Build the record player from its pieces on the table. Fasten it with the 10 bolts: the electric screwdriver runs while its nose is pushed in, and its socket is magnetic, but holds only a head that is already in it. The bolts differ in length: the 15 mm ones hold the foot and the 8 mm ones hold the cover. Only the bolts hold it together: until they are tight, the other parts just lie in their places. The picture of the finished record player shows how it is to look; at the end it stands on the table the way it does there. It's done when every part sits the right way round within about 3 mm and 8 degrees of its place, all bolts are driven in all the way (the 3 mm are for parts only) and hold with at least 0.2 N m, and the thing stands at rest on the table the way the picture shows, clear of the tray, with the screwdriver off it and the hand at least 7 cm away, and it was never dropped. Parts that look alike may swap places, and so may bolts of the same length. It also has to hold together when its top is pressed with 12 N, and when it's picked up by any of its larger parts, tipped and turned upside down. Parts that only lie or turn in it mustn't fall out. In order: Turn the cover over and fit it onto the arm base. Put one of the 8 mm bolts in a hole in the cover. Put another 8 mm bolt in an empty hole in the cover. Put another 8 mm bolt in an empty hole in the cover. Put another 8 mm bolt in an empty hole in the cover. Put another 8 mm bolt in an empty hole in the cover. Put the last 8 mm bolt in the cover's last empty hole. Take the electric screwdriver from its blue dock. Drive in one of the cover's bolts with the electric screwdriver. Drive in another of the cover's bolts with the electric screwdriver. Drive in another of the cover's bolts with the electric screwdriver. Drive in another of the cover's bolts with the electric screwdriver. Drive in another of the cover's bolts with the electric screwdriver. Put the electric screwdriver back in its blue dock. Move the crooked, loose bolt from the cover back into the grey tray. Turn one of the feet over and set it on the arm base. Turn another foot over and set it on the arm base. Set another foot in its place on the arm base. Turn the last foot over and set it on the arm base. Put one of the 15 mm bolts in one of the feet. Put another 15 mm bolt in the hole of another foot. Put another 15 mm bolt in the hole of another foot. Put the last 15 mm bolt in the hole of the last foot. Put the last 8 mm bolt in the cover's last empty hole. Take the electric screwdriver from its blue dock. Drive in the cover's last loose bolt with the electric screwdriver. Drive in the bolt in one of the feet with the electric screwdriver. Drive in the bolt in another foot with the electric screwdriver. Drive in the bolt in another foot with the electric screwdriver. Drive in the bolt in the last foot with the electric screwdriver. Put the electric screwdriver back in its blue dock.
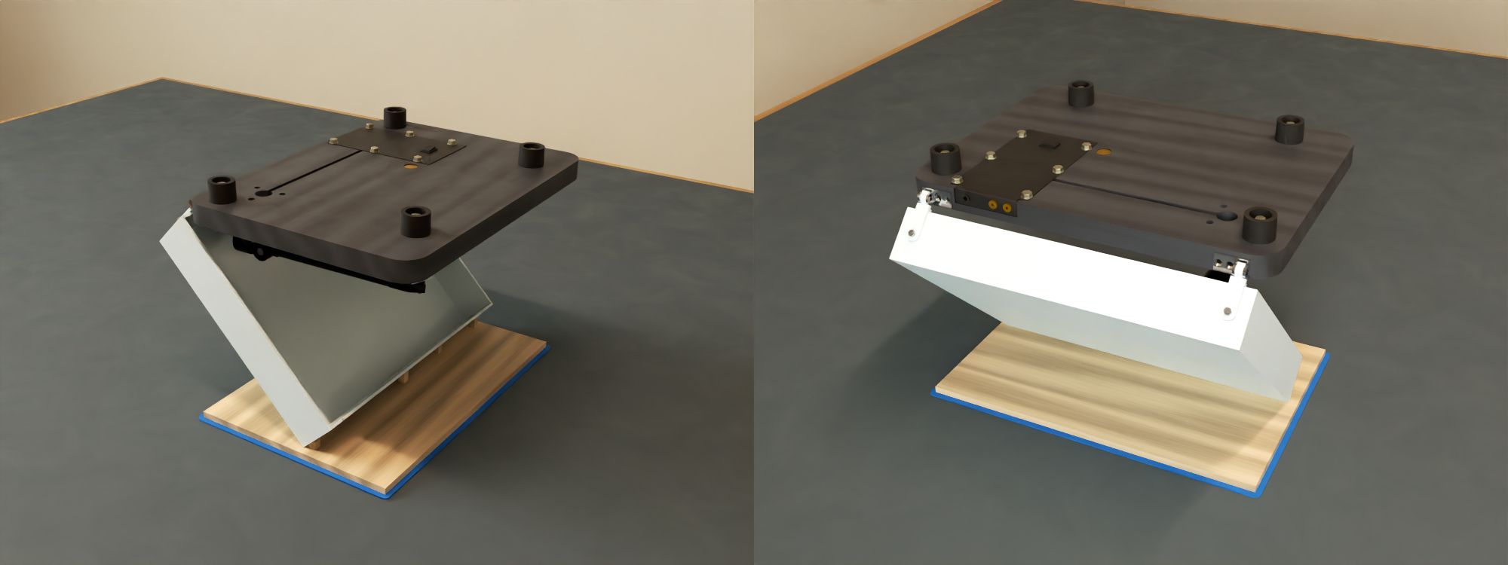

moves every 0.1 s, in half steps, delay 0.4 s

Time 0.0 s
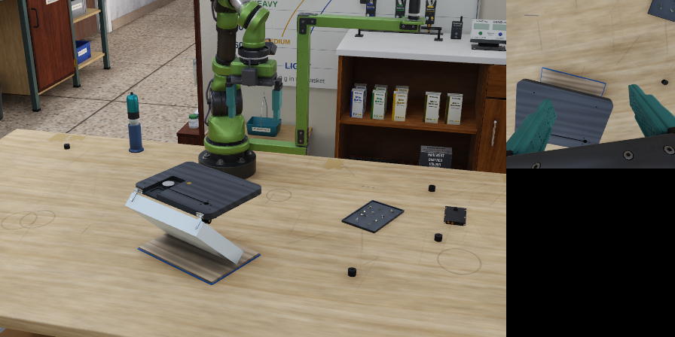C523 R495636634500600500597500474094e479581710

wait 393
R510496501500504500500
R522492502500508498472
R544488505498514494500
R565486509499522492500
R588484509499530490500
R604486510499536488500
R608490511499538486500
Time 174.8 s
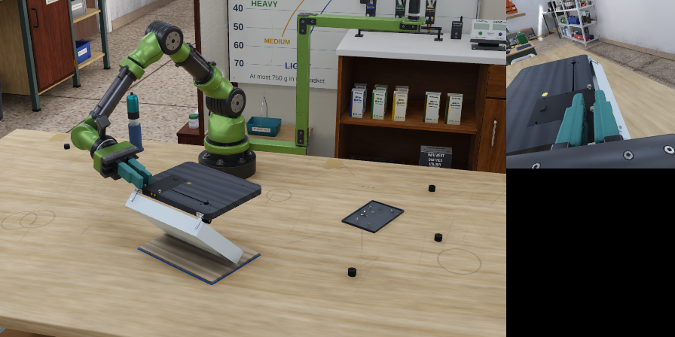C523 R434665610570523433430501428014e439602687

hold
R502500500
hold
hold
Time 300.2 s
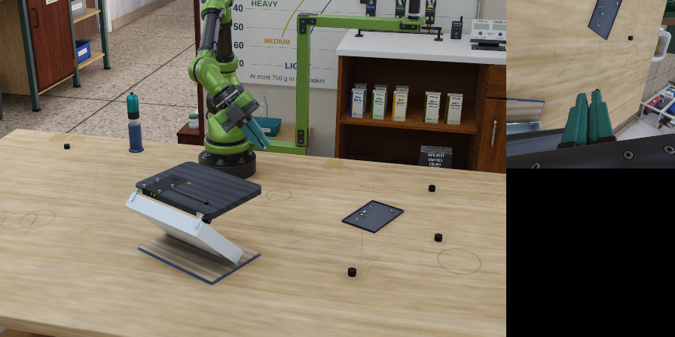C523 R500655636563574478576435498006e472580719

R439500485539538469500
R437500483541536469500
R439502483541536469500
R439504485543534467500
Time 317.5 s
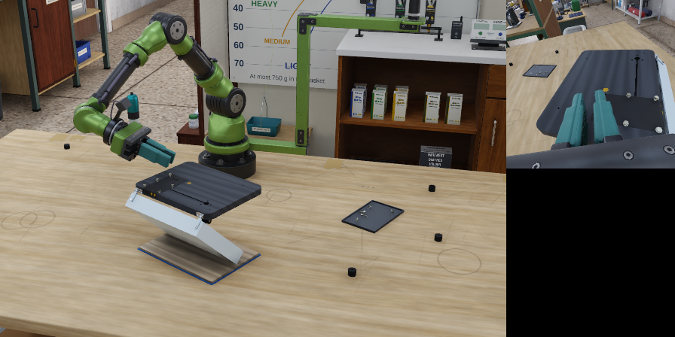C523 R448658626588535467466499406014e442596693

R594490528489484533500
R596496528491482533500
R596500526491482533500
R594504528491482533500
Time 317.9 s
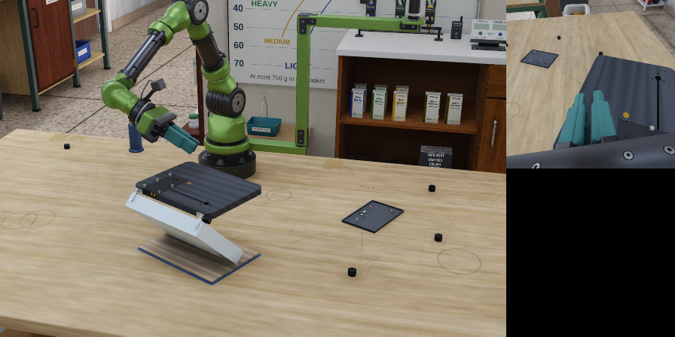C523 R463653630581551470474485405010e457586703

R594510528493482532500
R594512526494480530500
R594514526496480530500
R594516528496480530500
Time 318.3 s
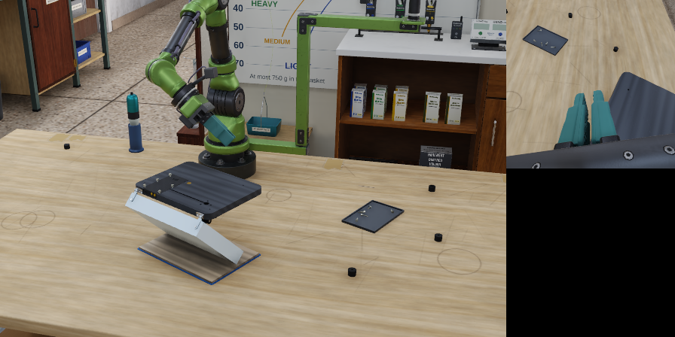C523 R484651636569568475491473404010e470580717

R594520528496478530500
R594526530498478528500
R594530530500478528500
R592534527500478528500
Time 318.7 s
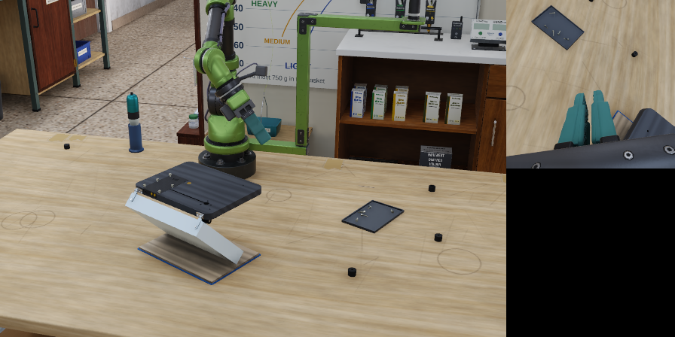C523 R504654642555581480512469406010e475579726

R590538527500478526500
R586540525502478524500
R582544523504478524500
R578552522504478524500
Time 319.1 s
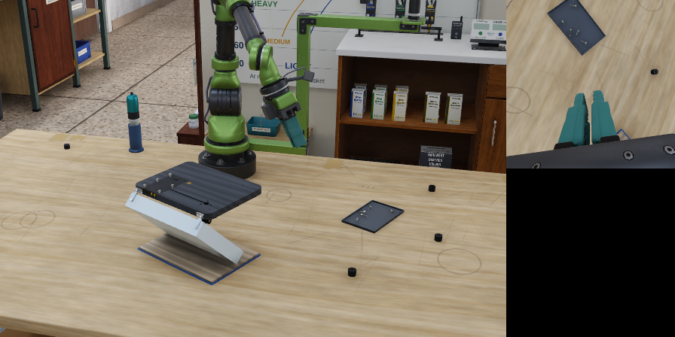C523 R525659648538591486534472410010e477579724

R576558522502480522500
R573564518502480520500
R565572515505482518500
R555582514505486514500e563552441
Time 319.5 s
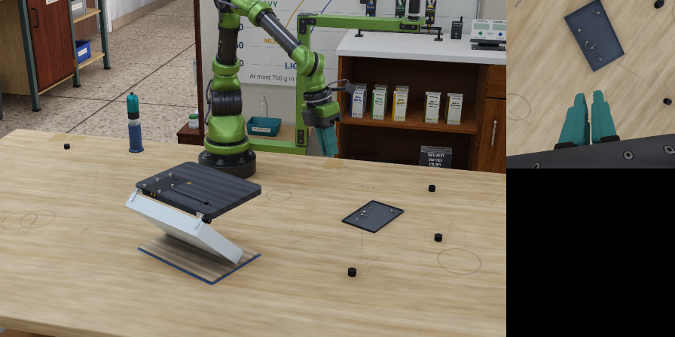C523 R544668653521598493553482417010e482582709

R543582513503490510500
R529576510502494506500
R520560506500496502500
R510542503
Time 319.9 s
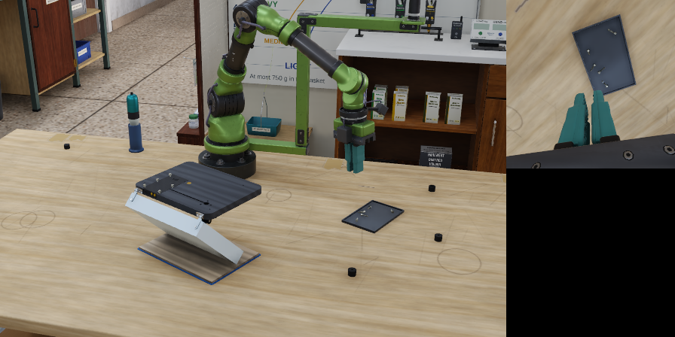C523 R560682657505600498567495426010e496591694

R504524502
R500510500
hold
hold
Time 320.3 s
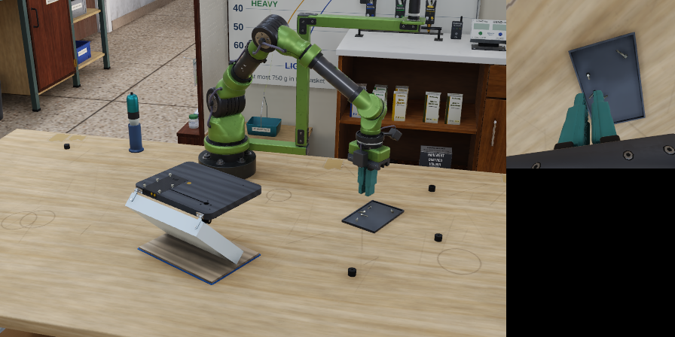C523 R567698660500600500571500430010e506600686

hold
R500500500
hold
hold
hold
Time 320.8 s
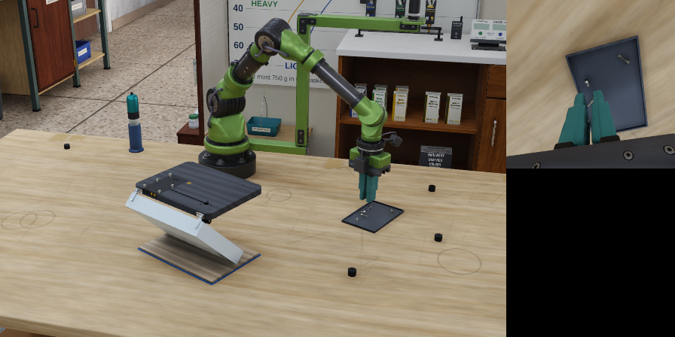C523 R567702660500600499571500430010e507601685

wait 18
R500502502
R506506506
R511512513502498500500
R517520519
R518528524500498500500
R515526519
R509522513500498500500
R506514504
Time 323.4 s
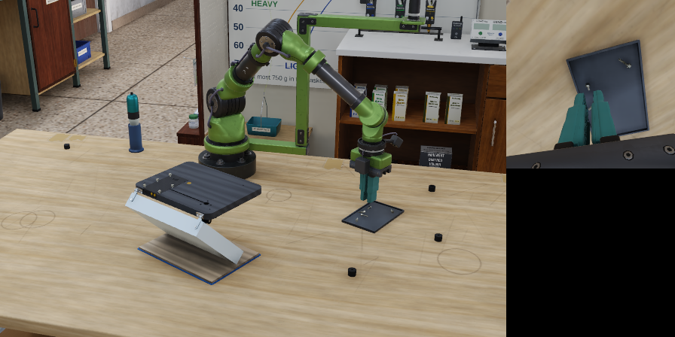C523 R568703661500600500572500430010e508602685

R502508500
hold
R502504500500500500489
hold
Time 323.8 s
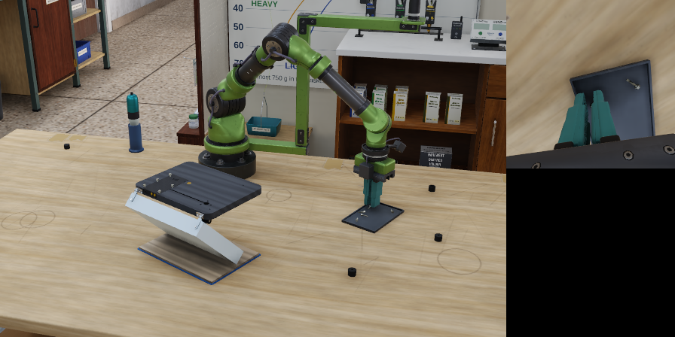C523 R571708665500600500572500431010e512605685

hold
hold
hold
hold
hold
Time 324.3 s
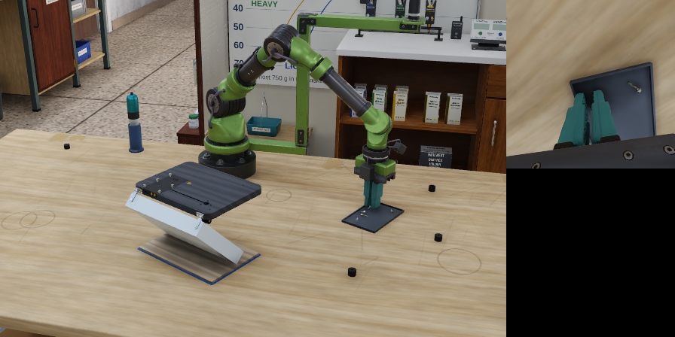C523 R572709665499600500573501431010e513605685

hold
hold
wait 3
R500504500500500498514
R500504500500500498504
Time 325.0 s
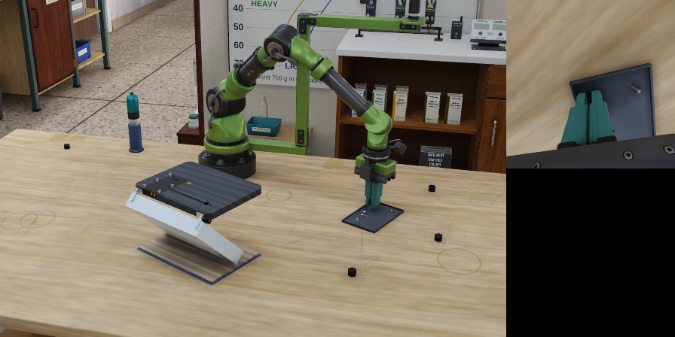C523 R572709665499600500573500431006e513605685

R498500500
R498496500
R494486494
R487474487500500502500
R479468480498500502500
R478472478498500502500
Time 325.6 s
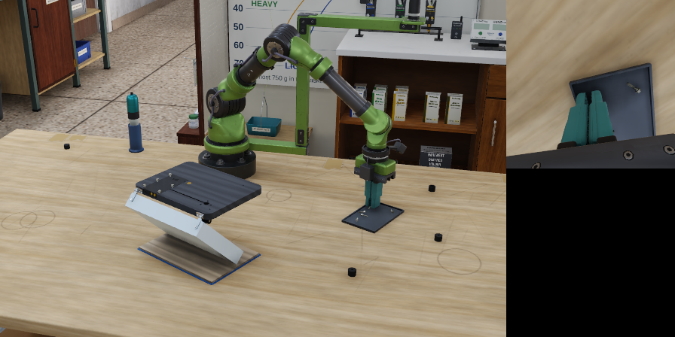C523 R572709665500600500572500431006e512605685

R481480482
hold
R498498498
hold
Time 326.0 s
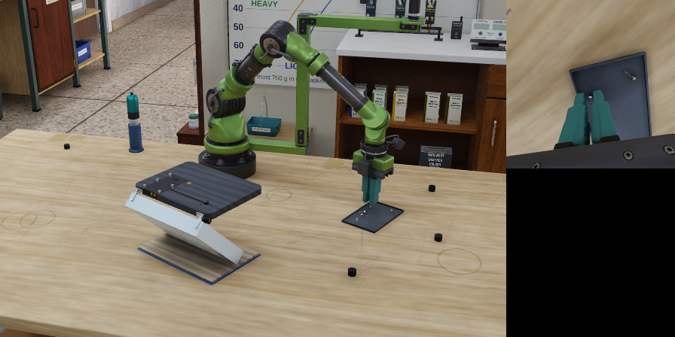C523 R569704663499600499573500431010e510602686

hold
hold
hold
hold
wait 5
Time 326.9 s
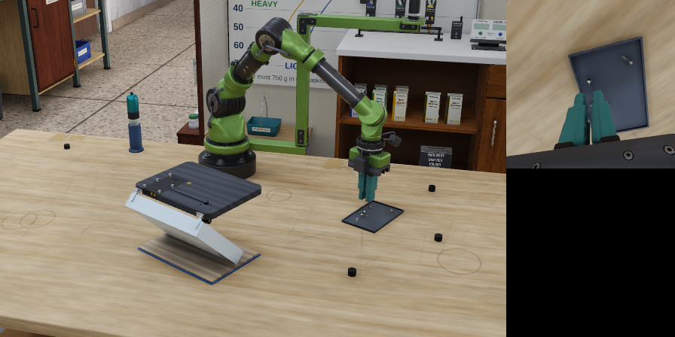C523 R567702661499600499573500431010e508601686

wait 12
R500492500
R502478498
R510458499500498500540
R520440502500496500540
R534442503500494498540
R548460500502490498540e516514495
R548486500502490500540
R538504499500494500540
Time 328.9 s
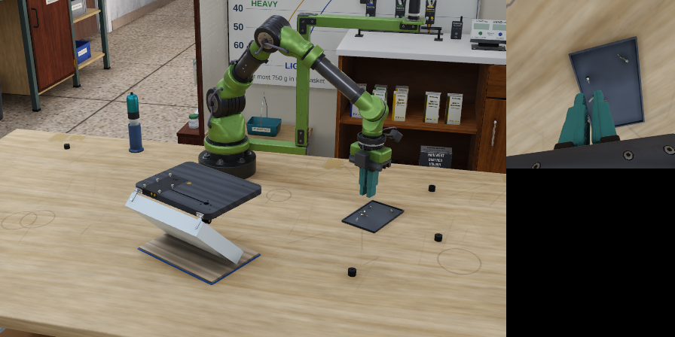C523 R568697660499600499573500431010e507600687

R522510498500496500538
hold
R502502500
hold
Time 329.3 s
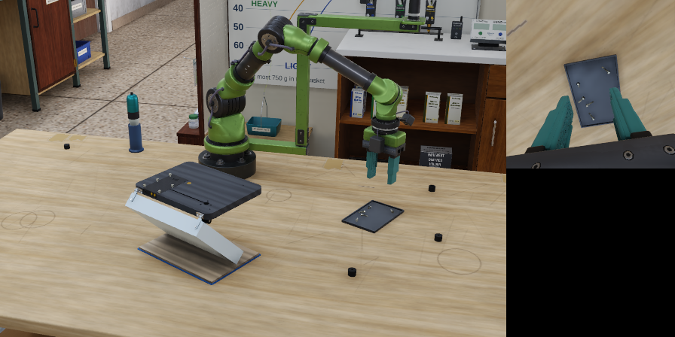C523 R577688661500600500577500436056e510601687

hold
hold
hold
hold
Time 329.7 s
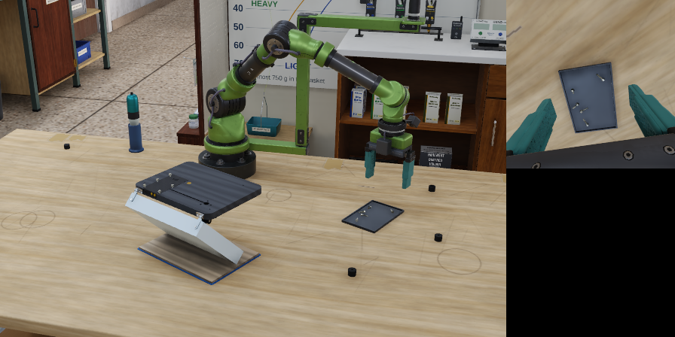C523 R580690660500600500578500438094e512603687

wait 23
R498500500500500500460
R492494499500500500460
R484488499500502500460
R468494499500504500500
R454512500500506500500
R452538498500506500500
R460560499500506500500
